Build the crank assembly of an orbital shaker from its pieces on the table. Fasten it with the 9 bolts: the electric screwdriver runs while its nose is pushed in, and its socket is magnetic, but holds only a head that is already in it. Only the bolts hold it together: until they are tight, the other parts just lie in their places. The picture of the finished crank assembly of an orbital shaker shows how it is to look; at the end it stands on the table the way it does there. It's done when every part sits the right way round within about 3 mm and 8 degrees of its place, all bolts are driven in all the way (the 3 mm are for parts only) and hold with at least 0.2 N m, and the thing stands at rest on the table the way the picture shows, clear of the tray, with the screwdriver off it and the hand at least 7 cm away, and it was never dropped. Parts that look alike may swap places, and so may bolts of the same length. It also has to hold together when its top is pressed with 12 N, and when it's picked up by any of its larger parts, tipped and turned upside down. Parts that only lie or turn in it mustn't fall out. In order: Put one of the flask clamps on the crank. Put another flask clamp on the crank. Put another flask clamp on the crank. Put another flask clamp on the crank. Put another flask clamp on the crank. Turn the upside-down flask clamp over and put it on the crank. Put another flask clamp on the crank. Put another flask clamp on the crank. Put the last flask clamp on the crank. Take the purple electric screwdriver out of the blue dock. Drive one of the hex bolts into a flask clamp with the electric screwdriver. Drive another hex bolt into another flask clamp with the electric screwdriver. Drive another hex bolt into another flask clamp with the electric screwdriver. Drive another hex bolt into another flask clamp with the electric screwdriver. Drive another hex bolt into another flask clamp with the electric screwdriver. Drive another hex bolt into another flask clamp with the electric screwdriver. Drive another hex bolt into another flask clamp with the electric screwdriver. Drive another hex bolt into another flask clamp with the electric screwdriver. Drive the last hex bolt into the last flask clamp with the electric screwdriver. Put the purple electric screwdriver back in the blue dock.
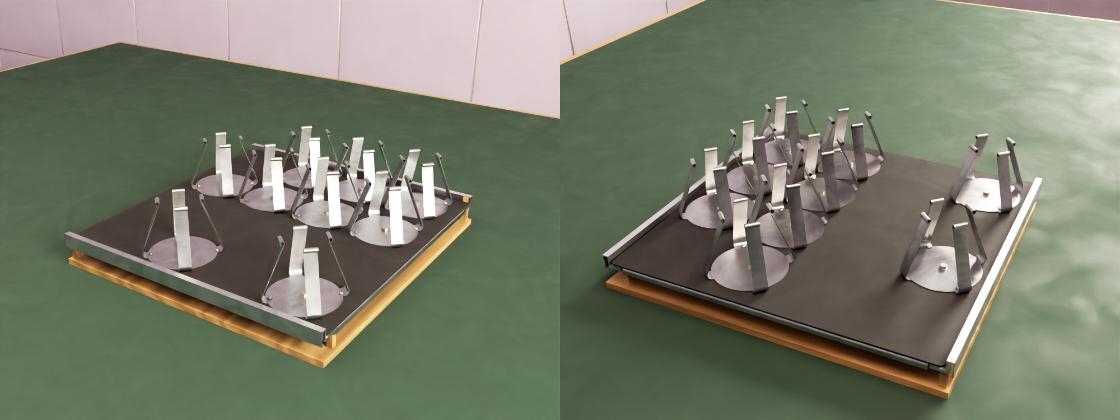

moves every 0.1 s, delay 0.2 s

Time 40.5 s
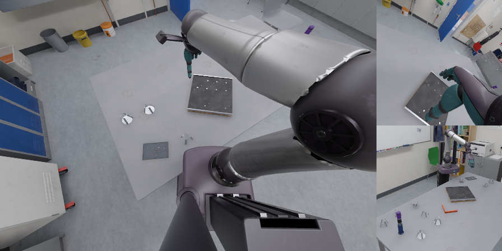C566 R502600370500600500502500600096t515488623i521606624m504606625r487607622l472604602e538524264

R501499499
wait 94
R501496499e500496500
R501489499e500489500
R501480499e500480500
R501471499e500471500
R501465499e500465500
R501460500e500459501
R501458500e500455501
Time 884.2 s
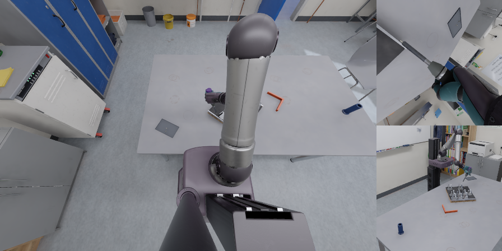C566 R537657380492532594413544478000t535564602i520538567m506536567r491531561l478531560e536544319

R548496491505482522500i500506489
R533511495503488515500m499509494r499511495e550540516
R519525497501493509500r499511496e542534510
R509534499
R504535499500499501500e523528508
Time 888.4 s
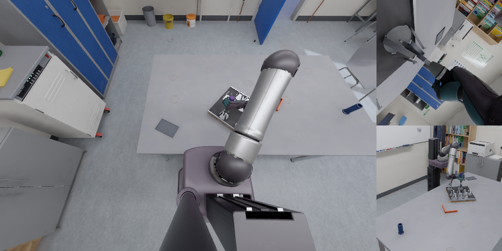C566 R558666376454511588413514452000t535564602i520538567m505536567r491532563l478531560e573572334

R502499499r498511496l500510486
R501499500
hold
R499500499
Rm500508494
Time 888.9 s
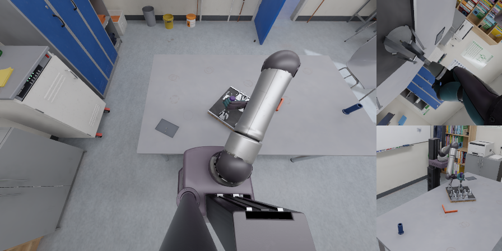C566 R559666375454511588413514452000t535564602i520538567m505536567r491532562l478531560e573573333

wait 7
Rm500509495
hold
hold
hold
Rr499511496
hold
hold
hold
hold
hold
R500499499
R500500499
R501502499
Rm499508494
R500502499
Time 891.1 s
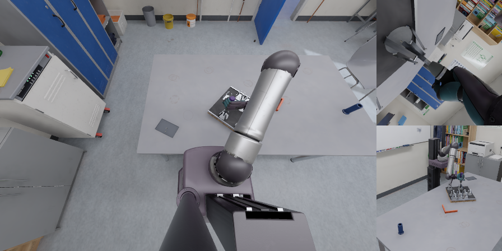C566 R559667375453511588413514452000t535564602i520538567m506537567r491532562l478531560e573573334

R499501498
R498501498l500510487
R498500498
R499499499
R500499501
R500500502m500508494
R500500502
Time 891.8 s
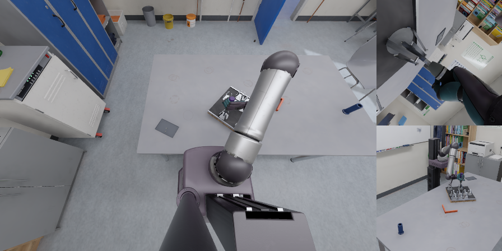C566 R559668375453511588413514452000t535564602i520538567m505536567r491532562l478531560e573573334

R500500500
R501499498
R501499496
hold
R500500497r498511497
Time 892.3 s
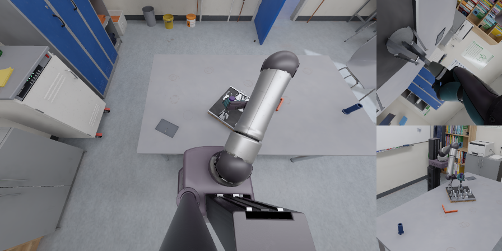C566 R559668376453512588413514452000t535564602i520538567m505536567r491532562l478531560e573574334

R498500499
R497500501
hold
Rm500509495
R499499499
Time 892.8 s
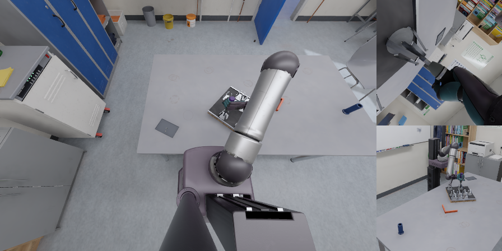C566 R559668375453511588413514452000t535564602i520538567m505536567r490532562l478532560e573574334

R500499499
hold
hold
Rr499511497
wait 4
Rl499510487e510499494
hold
hold
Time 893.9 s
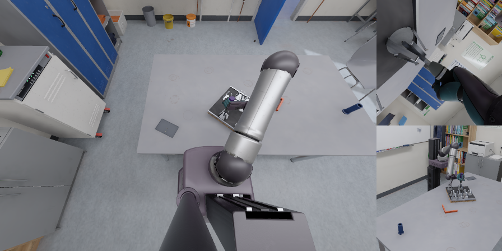C566 R559668376453512588413514452000t535564602i520538567m506537567r491532563l478532560e573573334

Ri500506488m500508494
hold
hold
Rm499508494
Rr499511496
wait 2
Ri500506489
hold
Rl500510487
R500500499
R500502499
hold
R500503499
hold
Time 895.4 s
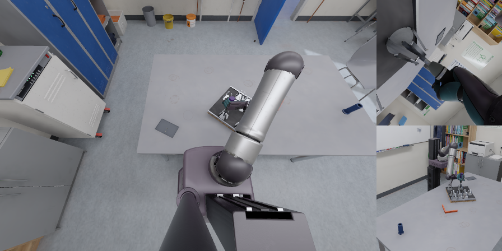C566 R559668376453512588413514452000t535564602i520538567m505536567r491532562l478531560e575573332

Rm500509495
R500502500
hold
hold
hold
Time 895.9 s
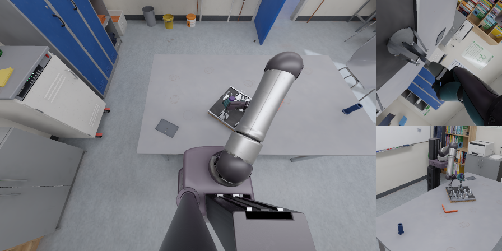C566 R559668376453512588413514452000t535564602i520538567m505536567r491532562l478531560e575573333

hold
hold
hold
hold
R500502499r498511497l500510486
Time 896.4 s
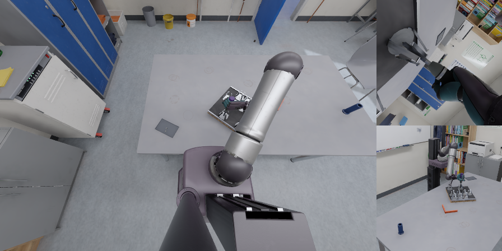C566 R559668376453512588413514452000t535564602i520538567m505537567r491532562l478531560e575573333

Rm500508494
hold
hold
hold
hold
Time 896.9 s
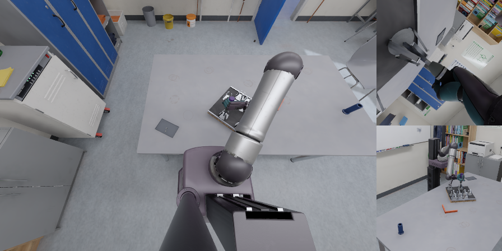C566 R559669376453512588413514452000t535564602i520538567m506536567r491532563l478531560e575573333

hold
hold
R499502499
Ri501506489
hold
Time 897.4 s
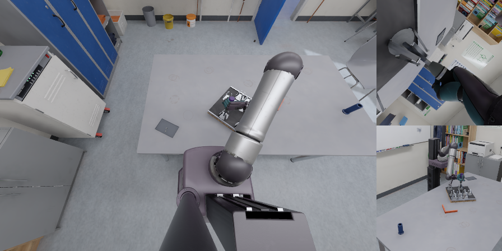C566 R559669376453512588413514452000t535564602i520538567m506536567r491532563l478531560e576574333

hold
R500501499
hold
Ri500506489r499511496
R500502499
